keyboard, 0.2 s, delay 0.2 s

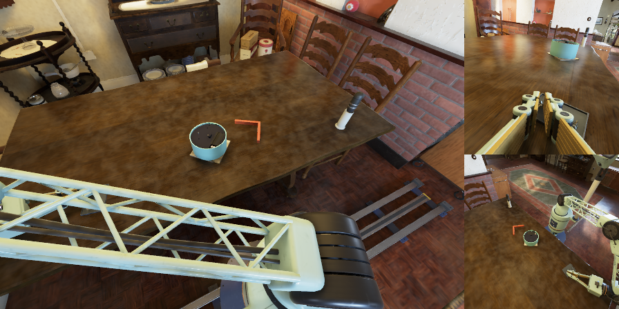R -549 640 324, 72 35 60, 64 0 -77, 10. Base. Camera 670, 0 79 61, 100 0 0

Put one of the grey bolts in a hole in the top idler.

> s1 x1
